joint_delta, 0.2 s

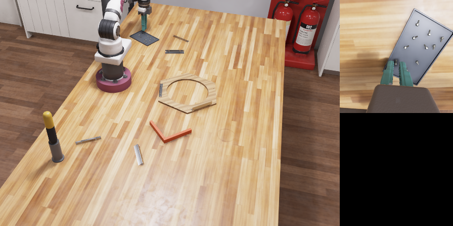R joints -89 52 80 -13 56 81, 6 485 43, -2 0 -100, -14 -99 0, 10. Camera 603 -1361 1107, -17 73 -66, 97 25 2

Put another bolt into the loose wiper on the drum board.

R491497533512435542500
